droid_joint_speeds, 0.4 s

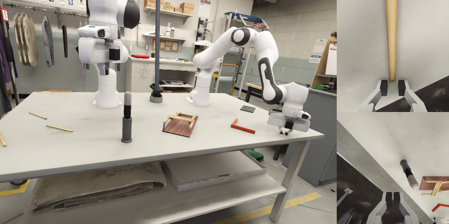R joints -2 1 -2 122 0 57 -57, 597 -397 301, 0 0 -100, -80 61 1, 3. L joints -20 44 1 106 -2 31 -60, 659 563 12, -1 0 -100, 68 74 0, 18. Camera 1292 -425 406, -87 36 -33, 35 93 10

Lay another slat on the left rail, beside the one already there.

[0.00, 0.00, 0.00, 0.00, 0.00, 0.00, 0.00, 0.92, 0.00, 0.00, 0.00, 0.00, 0.00, 0.00, 0.00, 0.88]
